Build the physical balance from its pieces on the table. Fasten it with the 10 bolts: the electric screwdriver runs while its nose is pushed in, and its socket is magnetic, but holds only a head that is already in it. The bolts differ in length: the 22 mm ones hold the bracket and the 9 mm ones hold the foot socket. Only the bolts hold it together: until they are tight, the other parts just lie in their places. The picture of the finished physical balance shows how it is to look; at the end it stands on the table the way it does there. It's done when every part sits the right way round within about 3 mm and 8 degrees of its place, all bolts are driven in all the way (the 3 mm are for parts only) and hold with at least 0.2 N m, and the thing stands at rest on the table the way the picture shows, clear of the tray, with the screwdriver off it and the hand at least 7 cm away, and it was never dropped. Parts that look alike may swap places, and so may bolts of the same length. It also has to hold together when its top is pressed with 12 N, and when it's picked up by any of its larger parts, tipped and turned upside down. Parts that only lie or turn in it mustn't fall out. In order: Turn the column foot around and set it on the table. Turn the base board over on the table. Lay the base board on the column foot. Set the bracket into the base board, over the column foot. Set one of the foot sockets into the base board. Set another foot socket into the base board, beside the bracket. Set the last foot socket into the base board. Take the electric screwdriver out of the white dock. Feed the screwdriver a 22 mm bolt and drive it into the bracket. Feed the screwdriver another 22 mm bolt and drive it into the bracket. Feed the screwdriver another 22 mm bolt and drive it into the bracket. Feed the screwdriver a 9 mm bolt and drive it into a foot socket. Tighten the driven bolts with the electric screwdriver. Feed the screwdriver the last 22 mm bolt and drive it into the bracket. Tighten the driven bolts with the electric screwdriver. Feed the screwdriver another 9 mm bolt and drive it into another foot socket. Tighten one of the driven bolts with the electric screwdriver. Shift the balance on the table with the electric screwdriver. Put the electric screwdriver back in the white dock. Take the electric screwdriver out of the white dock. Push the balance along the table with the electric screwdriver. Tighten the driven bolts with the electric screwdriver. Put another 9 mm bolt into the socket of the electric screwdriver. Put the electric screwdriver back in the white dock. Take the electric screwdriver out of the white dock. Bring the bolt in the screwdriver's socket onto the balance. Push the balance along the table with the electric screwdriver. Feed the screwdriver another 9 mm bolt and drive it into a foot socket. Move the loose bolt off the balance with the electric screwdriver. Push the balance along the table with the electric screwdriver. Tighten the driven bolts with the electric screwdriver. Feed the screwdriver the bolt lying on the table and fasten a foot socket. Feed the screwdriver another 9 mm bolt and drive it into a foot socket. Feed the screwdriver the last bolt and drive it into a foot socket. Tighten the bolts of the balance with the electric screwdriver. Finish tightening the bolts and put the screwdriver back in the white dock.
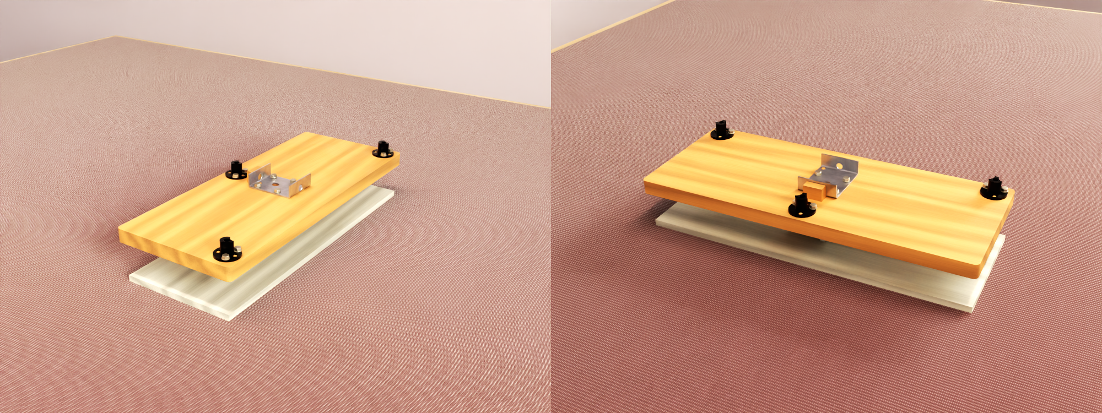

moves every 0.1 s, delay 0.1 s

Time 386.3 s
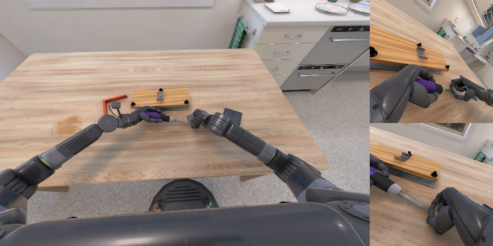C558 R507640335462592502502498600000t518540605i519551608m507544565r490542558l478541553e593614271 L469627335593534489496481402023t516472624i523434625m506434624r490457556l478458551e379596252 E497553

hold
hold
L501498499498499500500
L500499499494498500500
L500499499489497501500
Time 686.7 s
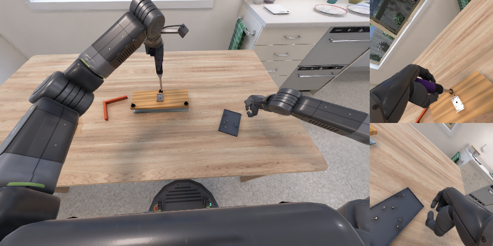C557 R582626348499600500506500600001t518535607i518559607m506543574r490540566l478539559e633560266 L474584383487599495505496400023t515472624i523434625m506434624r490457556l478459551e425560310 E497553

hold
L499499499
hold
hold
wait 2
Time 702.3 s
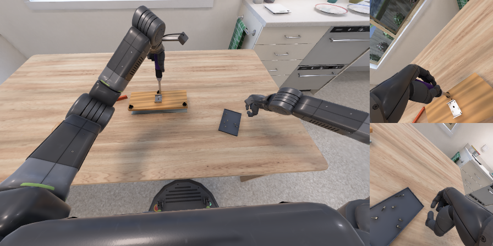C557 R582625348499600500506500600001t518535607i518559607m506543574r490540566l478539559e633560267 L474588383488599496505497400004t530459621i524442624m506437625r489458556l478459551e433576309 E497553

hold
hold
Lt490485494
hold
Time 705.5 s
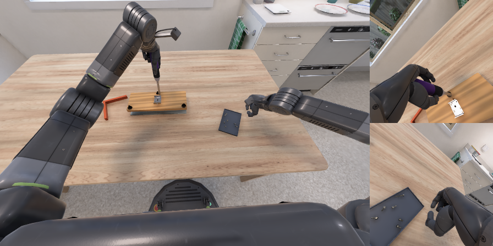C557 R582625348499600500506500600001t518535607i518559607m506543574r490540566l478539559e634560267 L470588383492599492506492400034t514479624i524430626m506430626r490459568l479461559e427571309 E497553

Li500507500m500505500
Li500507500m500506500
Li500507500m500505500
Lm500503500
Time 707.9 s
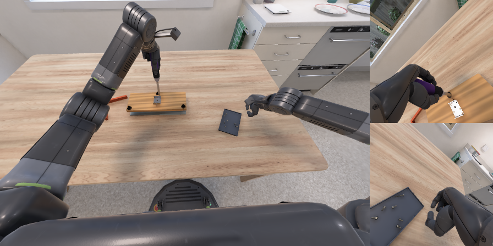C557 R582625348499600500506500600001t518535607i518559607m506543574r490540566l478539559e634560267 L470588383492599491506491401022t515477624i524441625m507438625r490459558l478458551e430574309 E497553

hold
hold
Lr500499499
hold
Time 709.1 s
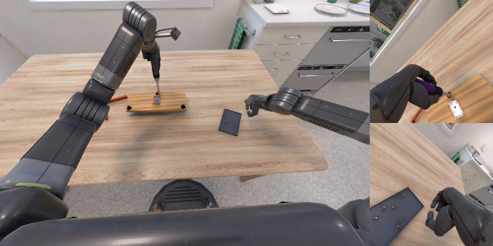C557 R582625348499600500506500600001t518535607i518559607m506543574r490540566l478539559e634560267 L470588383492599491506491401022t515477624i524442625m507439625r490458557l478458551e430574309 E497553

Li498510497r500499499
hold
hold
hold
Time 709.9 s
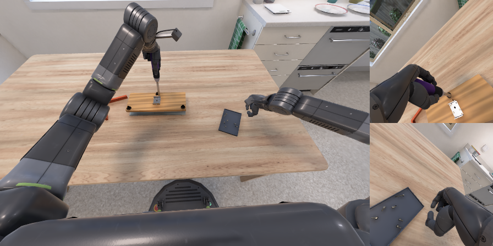C557 R582625348499600500506500600001t518535607i518559607m506543574r490540566l478539559e634560267 L470588382491599493506494400022t515477624i524442625m507439625r490458557l478458551e429575308 E497553

L507500486510500505500i498509496
L508500486510500505500
L508501487509500506500
L508501487510500506500r500499499
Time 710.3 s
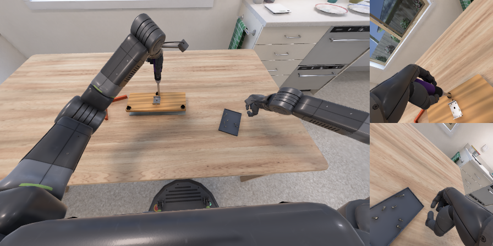C557 R582625348499600500506500600001t518535607i518559607m506543574r490540566l478539559e634560266 L473588377484599505506506400022t515477624i524442625m507439625r490458557l478458551e426577307 E497553

L508502486510500506500
L508502486510501505500i498509497
L507502487509501505500
L506501488508500505500
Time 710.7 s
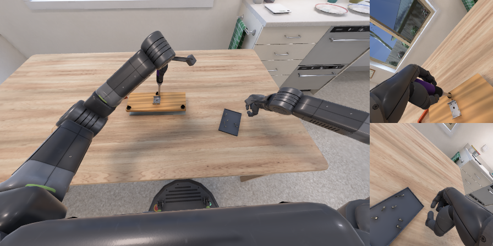C557 R582625348499600500506500600001t518535607i518559607m506543574r490540566l478539559e634560266 L476589373476595518505519402022t515477624i524442625m507439625r489457557l478458551e425580305 E497553

L505498491506500504500
L504494493504500502500t502474492
L501489496
L499484497e501490504
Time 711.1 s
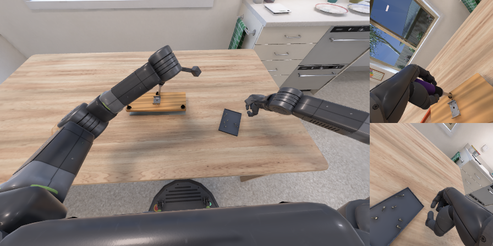C558 R582625348499600500506500600001t518535607i518559607m506543574r490540566l478539559e634560266 L478589369471592526503528404022t516477624i524442625m507438625r489457557l478458551e426582305 E497553

L499482498
L500483498
L500489498
hold
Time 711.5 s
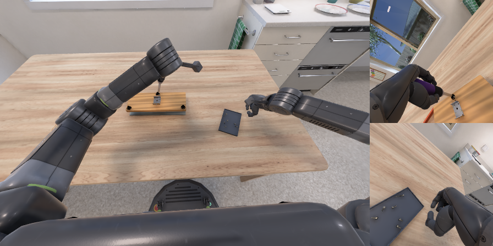C557 R582625348499600500506500600001t518535607i518559607m506543574r490540566l478539559e634560266 L479584369471592526503528404022t516477624i524442625m507438625r489457557l478458551e426579306 E497553

hold
L499498499
hold
hold
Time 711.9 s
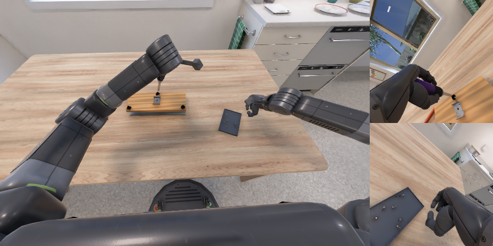C557 R582625348499600500506500600001t518535607i518559607m506543574r490540566l478539559e634560266 L479582369471592526503528404022t516477624i524442625m507438625r489457557l478458551e426578306 E497553

hold
hold
hold
hold
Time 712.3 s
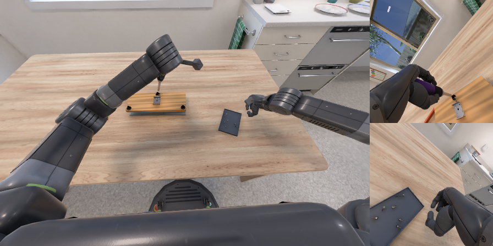C557 R582625348499600500506500600001t518535607i518559607m506543574r490540566l478539559e634560266 L479582369471592526503528404022t516477624i524442625m507438625r489457557l478458551e426578306 E497553

Lt501474492
hold
hold
hold
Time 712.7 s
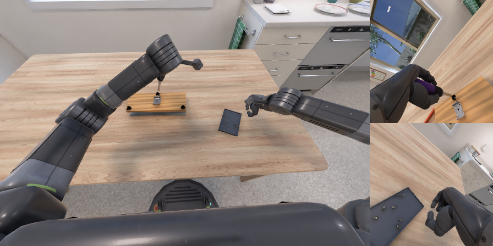C557 R582625348499600500506500600001t518535607i518559607m506543574r490540566l478539559e634560266 L479582369471592526503528404022t516477624i524442625m507438625r489457557l478458551e426578306 E497553

hold
hold
hold
hold
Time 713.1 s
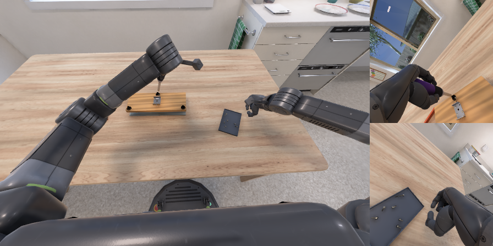C557 R582625348499600500506500600001t518535607i518559607m506543574r490540566l478539559e634560266 L479582369471592526503528404022t516477624i524442625m507438625r489457557l478458551e426578306 E497553

Li498509497
hold
hold
hold
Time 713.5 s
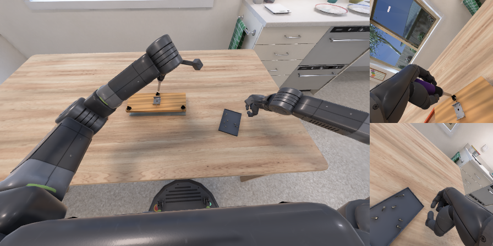C557 R582625348499600500506500600001t518535607i518559607m506543574r490540566l478539559e634560266 L479582369471592526503528404022t516477624i524442625m507438625r489457557l478458551e426578306 E497553

hold
hold
hold
hold
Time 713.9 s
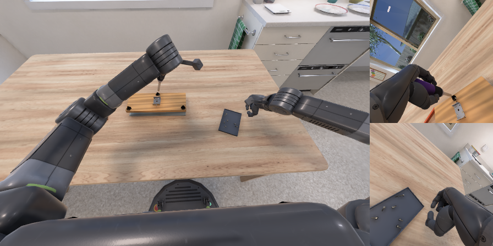C557 R582625348499600500506500600001t518535607i518559607m506543574r490540566l478539559e634560266 L479582369471592526503528404022t516477624i524442625m507438625r489457557l478458551e426578306 E497553

hold
hold
hold
hold
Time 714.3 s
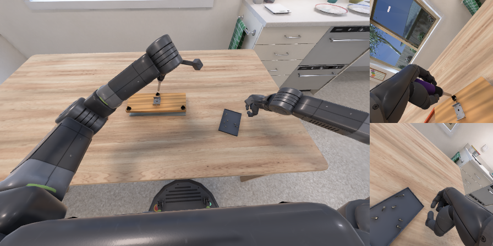C557 R582625348499600500506500600001t518535607i518559607m506543574r490540566l478539559e634560266 L479582369471592526503528404022t516477624i524442625m507438625r489457557l478458551e426578306 E497553

hold
hold
hold
hold
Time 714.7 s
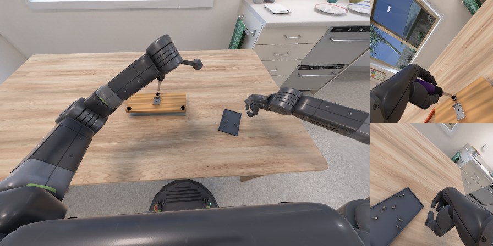C557 R582625348499600500506500600001t518535607i518559607m506543574r490540566l478539559e634560266 L479582369471592526503528404022t516477624i524442625m507438625r489457557l478458551e426578306 E497553

hold
hold
hold
hold
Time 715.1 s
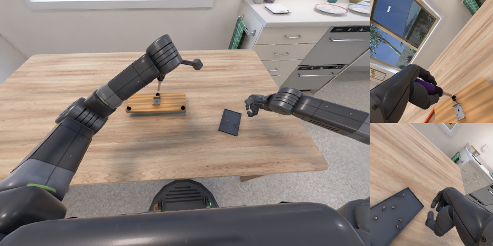C557 R582625348499600500506500600001t518535607i518559607m506543574r490540566l478539559e634560266 L479582369471592526503528404022t516477624i524442625m507438625r489457557l478458551e426578306 E497553

hold
hold
hold
hold
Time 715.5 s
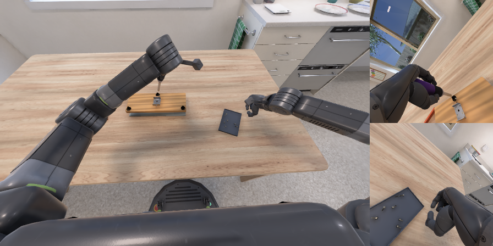C557 R582625348499600500506500600001t518535607i518559607m506543574r490540566l478539559e634560266 L479582369471592526503528404022t516477624i524442625m507438625r489457557l478458551e426578306 E497553

hold
hold
hold
hold
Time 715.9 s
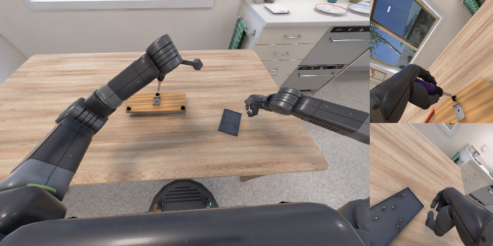C557 R582625348499600500506500600001t518535607i518559607m506543574r490540566l478539559e634560266 L479582369471592526503528404022t516477624i524442625m507438625r489457557l478458551e426578306 E497553

hold
hold
Li498508497
hold
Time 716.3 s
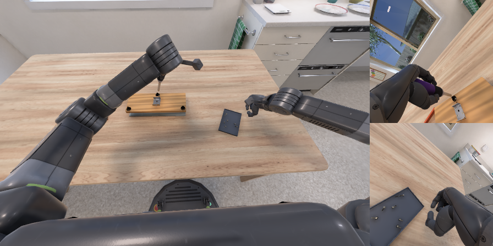C557 R582625348499600500506500600001t518535607i518559607m506543574r490540566l478539559e634560266 L479582369471592526503528404022t516477624i524442625m507438625r489457557l478458551e426578306 E497553

hold
hold
hold
hold
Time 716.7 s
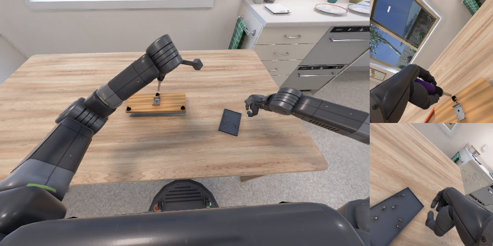C557 R582625348499600500506500600001t518535607i518559607m506543574r490540566l478539559e634560266 L479582369471592526503528404022t516477624i524441625m507438625r489457557l478458551e426578306 E497553

hold
hold
hold
hold
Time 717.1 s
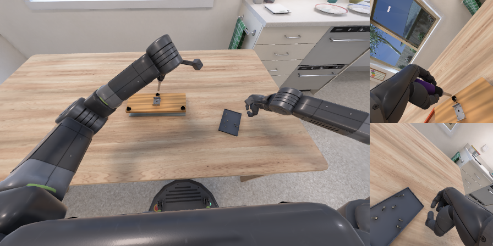C557 R582625348499600500506500600001t518535607i518559607m506543574r490540566l478539559e634560266 L479582369471592526503528404022t516477624i524441625m507438625r489457557l478458551e426578306 E497553

hold
hold
hold
hold
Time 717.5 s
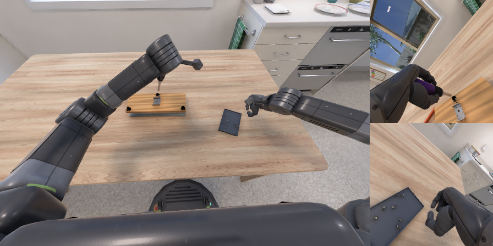C557 R582625348499600500506500600001t518535607i518559607m506543574r490540566l478539559e634560266 L479582369471592526503528404022t516477624i524441625m507438625r489457557l478458551e426578306 E497553

hold
Lt500473492
hold
hold
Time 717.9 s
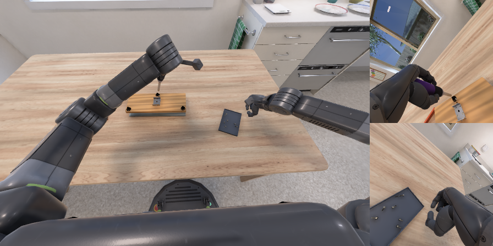C557 R582625348499600500506500600001t518535607i518559607m506543574r490540566l478539559e634560266 L479582369471592526503528404022t515477624i524441625m507438625r489457557l478458551e426578306 E497553

hold
hold
hold
hold
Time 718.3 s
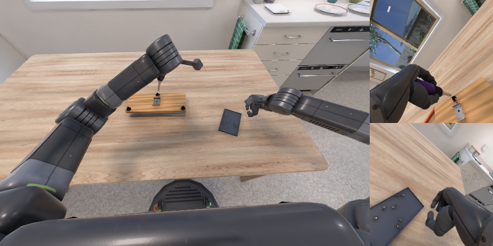C557 R582625348499600500506500600001t518535607i518559607m506543574r490540566l478539559e634560266 L479582369471592526503528404022t515477624i524441625m507438625r489457557l478458551e426578306 E497553

hold
hold
hold
hold
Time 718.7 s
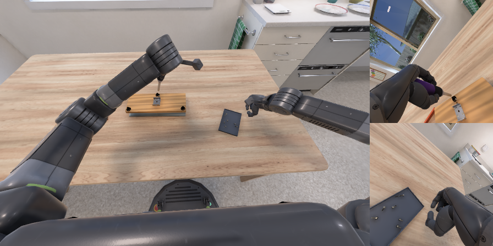C557 R582625348499600500506500600001t518535607i518559607m506543574r490540566l478539559e634560266 L479582369471592526503528404022t515477624i524441625m507438625r489457557l478458551e426578306 E497553

hold
hold
hold
hold
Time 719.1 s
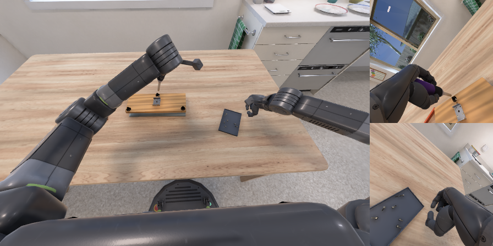C557 R582625348499600500506500600001t518535607i518559607m506543574r490540566l478539559e634560266 L479582369471592526503528404022t515477624i524441625m507438625r489457557l478458551e426578306 E497553

hold
hold
hold
hold
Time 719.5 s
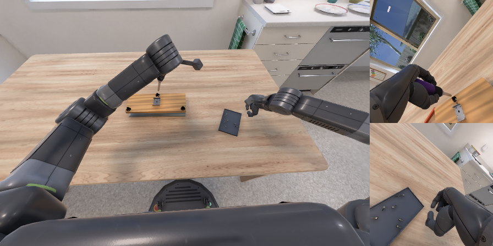C557 R582625348499600500506500600001t518535607i518559607m506543574r490540566l478539559e634560266 L479582369471592526503528404022t515477624i524441625m507438625r489457557l478458551e426578306 E497553

hold
hold
Lt501473491
hold
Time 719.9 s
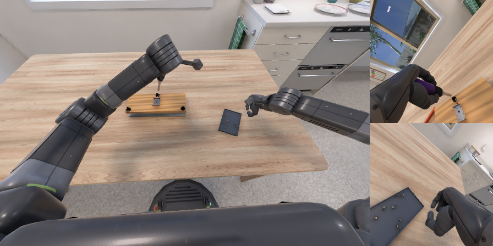C557 R582625348499600500506500600001t518535607i518559607m506543574r490540566l478539559e634560266 L479582369471592526503528404022t515477624i524441625m507438625r489457557l478458551e426578306 E497553

hold
hold
hold
hold
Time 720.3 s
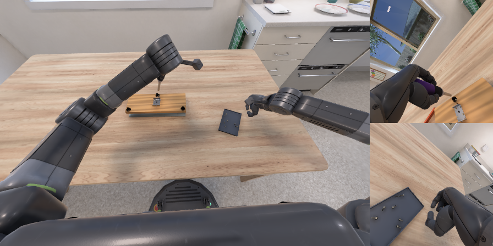C557 R582625348499600500506500600001t518535607i518559607m506543574r490540566l478539559e634560266 L479582369471592526503528404022t515477624i524441625m507438625r489457557l478458551e426578306 E497553

hold
hold
hold
hold
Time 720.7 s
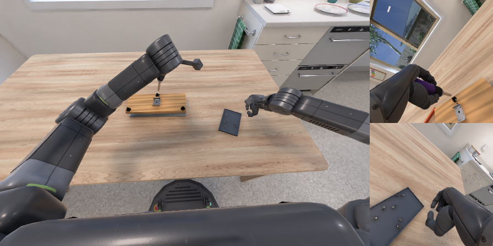C557 R582625348499600500506500600001t518535607i518559607m506543574r490540566l478539559e634560266 L479582369471592526503528404022t515477624i524441625m507438625r489457557l478458551e426578306 E497553

hold
hold
hold
hold
